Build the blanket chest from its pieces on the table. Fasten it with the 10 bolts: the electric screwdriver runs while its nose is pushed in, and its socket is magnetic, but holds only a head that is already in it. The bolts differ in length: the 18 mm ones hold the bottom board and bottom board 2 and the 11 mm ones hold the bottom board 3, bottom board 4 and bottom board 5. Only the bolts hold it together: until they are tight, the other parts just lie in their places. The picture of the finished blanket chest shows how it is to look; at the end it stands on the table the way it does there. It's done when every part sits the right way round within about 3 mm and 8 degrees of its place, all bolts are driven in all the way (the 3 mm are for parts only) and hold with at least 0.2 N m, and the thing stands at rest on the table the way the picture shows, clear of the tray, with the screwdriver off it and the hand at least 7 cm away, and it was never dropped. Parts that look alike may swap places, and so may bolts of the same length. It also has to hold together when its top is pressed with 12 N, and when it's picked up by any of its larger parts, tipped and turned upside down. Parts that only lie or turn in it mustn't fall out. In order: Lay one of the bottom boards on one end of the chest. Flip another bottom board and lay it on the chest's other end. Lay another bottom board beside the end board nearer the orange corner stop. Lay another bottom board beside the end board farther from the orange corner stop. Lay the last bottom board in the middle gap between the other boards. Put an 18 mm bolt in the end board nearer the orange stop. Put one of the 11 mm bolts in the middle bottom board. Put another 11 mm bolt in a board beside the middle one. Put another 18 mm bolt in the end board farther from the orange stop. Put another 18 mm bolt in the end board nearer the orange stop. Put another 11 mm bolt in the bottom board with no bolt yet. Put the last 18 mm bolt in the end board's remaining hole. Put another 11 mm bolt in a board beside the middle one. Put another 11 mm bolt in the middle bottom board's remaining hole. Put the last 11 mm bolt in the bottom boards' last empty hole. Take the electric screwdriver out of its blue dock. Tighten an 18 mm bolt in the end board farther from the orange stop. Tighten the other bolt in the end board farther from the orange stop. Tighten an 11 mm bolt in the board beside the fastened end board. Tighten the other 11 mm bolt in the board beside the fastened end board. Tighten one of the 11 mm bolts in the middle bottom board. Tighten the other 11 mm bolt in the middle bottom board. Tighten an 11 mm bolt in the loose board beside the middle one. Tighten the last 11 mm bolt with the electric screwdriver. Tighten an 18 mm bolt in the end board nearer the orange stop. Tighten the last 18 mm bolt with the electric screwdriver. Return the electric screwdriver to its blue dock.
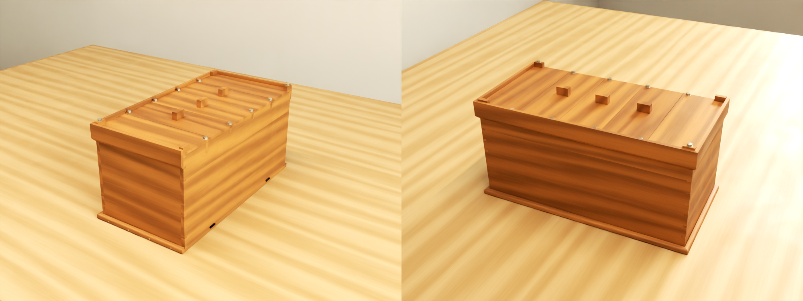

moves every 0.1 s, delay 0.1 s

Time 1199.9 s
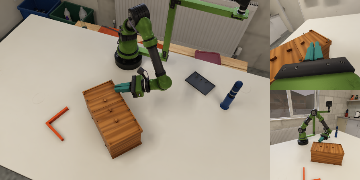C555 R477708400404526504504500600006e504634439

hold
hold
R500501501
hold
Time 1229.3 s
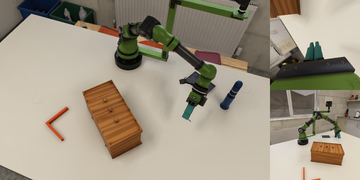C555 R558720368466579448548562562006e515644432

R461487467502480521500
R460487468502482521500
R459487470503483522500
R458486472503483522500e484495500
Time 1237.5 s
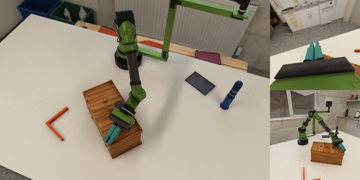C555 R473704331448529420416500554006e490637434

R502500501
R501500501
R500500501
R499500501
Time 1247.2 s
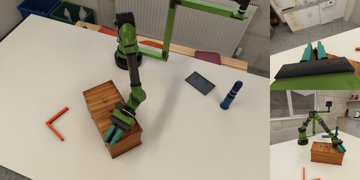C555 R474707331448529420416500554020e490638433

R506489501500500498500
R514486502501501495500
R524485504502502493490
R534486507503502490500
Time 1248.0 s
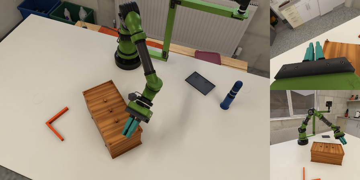C555 R494697336452545425421515559010e495632441

R548500518505505486500
R546504520505506486500
R547508522505506486500
R546510524505506487500
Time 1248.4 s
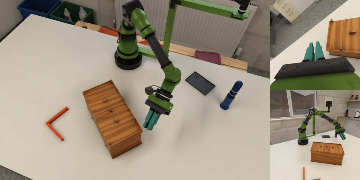C555 R515697344458561432431527567010e498632442

R545512525505506488500
R543512526505507488500
R542513527505507488500
R541515528505507488500
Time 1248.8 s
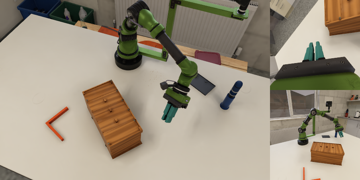C555 R535702356465573441444533576010e504633441

R540517529505507489500
R540517530506507489500
R539518532506507490500
R538518533506507490500e511508495
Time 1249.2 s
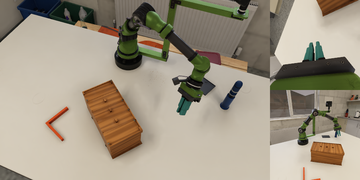C555 R553709369472583451459535584010e510635440

R536518533506508490500
R535518534506508490500
R535519536506507491500
R534520536506507491500
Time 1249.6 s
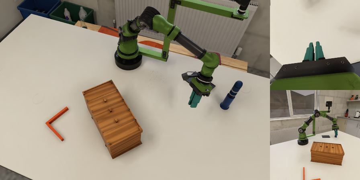C555 R569717384480590462474533591010e515639438

R533519537506508491500
R532518538507508492500
R531518539507508492500e512511495
R530517540507508492500
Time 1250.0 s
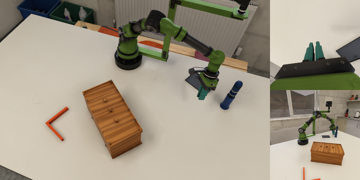C555 R584726401488595473489526596010e522642438

R529516541508508492500
R529515542508509492500
R527514543508509492500
R525514543508508493500
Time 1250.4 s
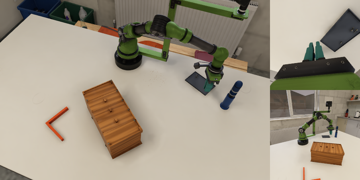C555 R597733419497599485505515599010e527647437

R522514540508508494500e509513495
R517514534506507495500e506515491
R511513525505505496500
R505511516503502497500
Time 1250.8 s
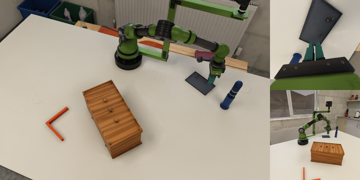C555 R606739436504600495518504598010e532652436

R501508508502501498500
R499504503
hold
hold
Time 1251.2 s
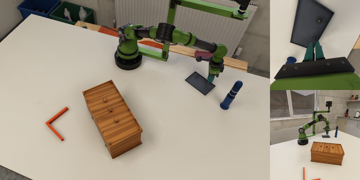C555 R607743441507600499520500598010e532653435

hold
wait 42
R497501501500501500500
R494503502500503500500
R489506503500505500500
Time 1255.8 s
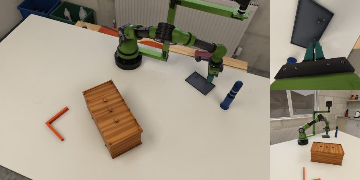C555 R606743441508600499521500598010e532653435

R486508503500506500500
R487509503500505500500
R490508503500504500500
R494508502
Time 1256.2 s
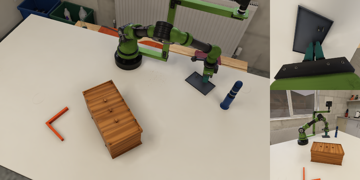C555 R601746443508600498529500596010e530651434

R498508500500501501500
R500506500
R501503500500500500500
R500502500500500500490
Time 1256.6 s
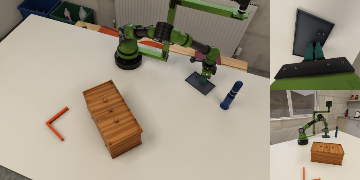C555 R600749443507600498530500595010e530652434

hold
hold
hold
hold
R500502500
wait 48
R500501500
R500500500
R500497500
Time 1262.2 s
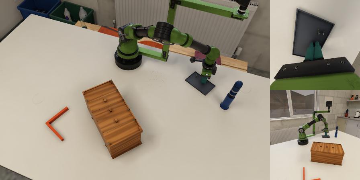C555 R600749443507600498530500595006e530652434

R500493500
R500488500
R499480500501500501500
R497472500502501503500
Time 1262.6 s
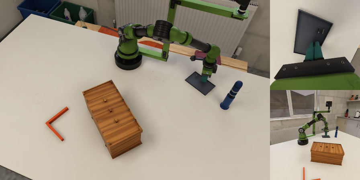C555 R600745443506600498530500595006e529650435

R495463499504502504500
R491458497505502506500e488488504
R485455494505502507500
R480454492506503508500
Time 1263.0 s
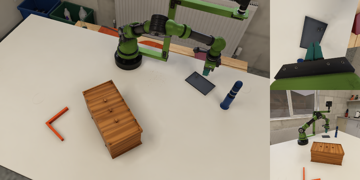C555 R596728442499600504533496594006e525645437

R475456489506503509500
R470460486506502509500
R465465484506502509500
R461469482505503509500
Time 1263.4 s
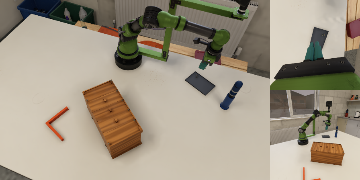C555 R585709437488598513537492593006e518638440

R457476481505503509500e479491502
R455482479506503509500
R453489478506503509500
R452493477505502509500
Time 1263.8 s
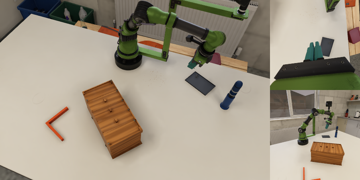C555 R566699428477595522543490590006e509634442

R451497475505502510500
R451499475505502510500
R450500475505502509500
R450500475505502509500
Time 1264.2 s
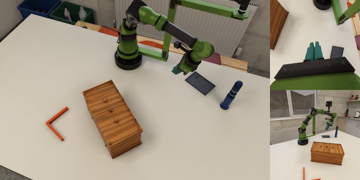C555 R545698417465589530547489588006e502632442

R451500476505503510500
R452499476505502510500
R452499476504502509500
R451499477504502509500
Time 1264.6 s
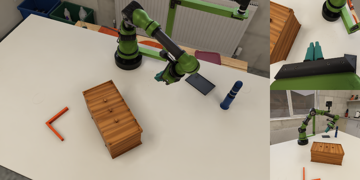C555 R524697407455581538552489585006e498633440

R451498476505502510500
R452498476505501510500
R452499476504501509500
R452499476504501509500
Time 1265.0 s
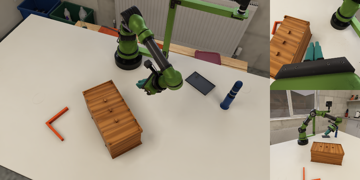C555 R503696396446571545556490582006e497636436

R453499476504501510500
R453499476504501510500e510515485
R453498476504501509500
R453498476504501509500e508523481
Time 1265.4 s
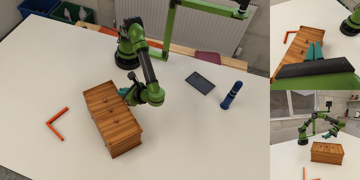C555 R481696385438560551559493580006e498641430

R453498475504501510500
R454500475504501510500
R455505477504500509500
R457510479504500509500
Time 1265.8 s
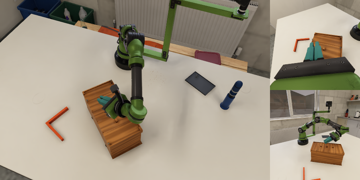C555 R461695375432547556562497578006e500653420

R465515482503500508500
R474518486502500506500
R484516491501500504500
R492513496501500502500
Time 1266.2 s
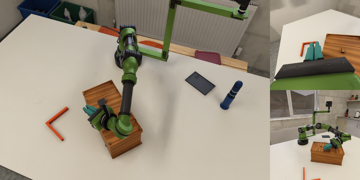C555 R447702368428537558563500578006e496670412

R497508498
hold
hold
hold
hold
